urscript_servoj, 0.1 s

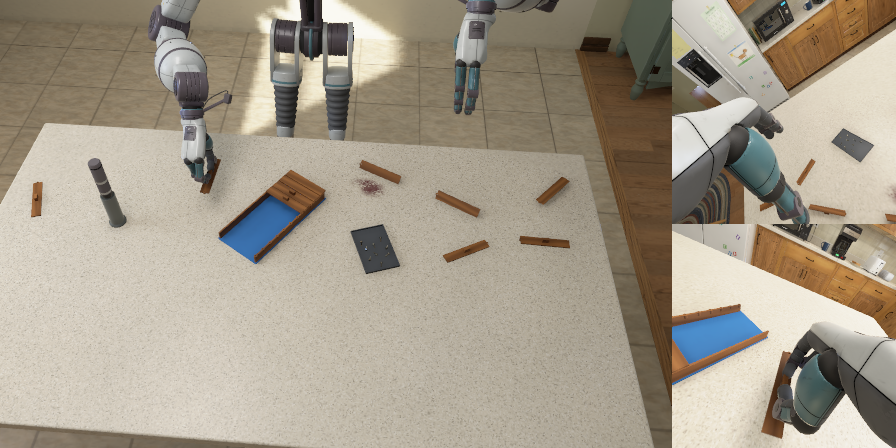R joints 1 32 -11 123 15 -68 38, 514 -238 74, 4 17 -98, 99 -13 2, 5, tips 24 40 133, 27 73 135, 9 56 79. L joints 21 69 7 130 63 -88 34, 520 417 440, 0 0 -100, -100 0 0, 119, tips 21 14 152, 30 -130 154, 6 -130 154. Torso joints 559. Base. Camera 1721 210 1376, -63 -4 -77, -8 100 1
servoj([0.0159, 0.5544, -0.1986, 2.1529, 0.2700, -1.1896, 0.6679]) # right
rq_move(245) # right
set_thumb([0.024, 0.040, 0.133]) # right
set_index([0.027, 0.073, 0.135]) # right
set_middle([0.009, 0.056, 0.079]) # right
servoj([0.3637, 1.2090, 0.1272, 2.2660, 1.1070, -1.5352, 0.6001]) # left
rq_move(0) # left
set_thumb([0.021, 0.014, 0.152]) # left
set_index([0.030, -0.130, 0.154]) # left
set_middle([0.006, -0.130, 0.154]) # left
set_torso([0.559])
set_base([0.000, 0.000, 0.0000])

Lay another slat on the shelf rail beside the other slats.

servoj([0.0808, 0.5863, -0.2655, 2.1205, 0.3790, -1.1496, 0.5611]) # right
rq_move(255) # right
set_thumb([0.025, 0.044, 0.131]) # right
set_index([0.028, 0.068, 0.133]) # right
servoj([0.3611, 1.2081, 0.1302, 2.2661, 1.1075, -1.5343, 0.5996]) # left
set_base([0.000, 0.000, 0.0001])
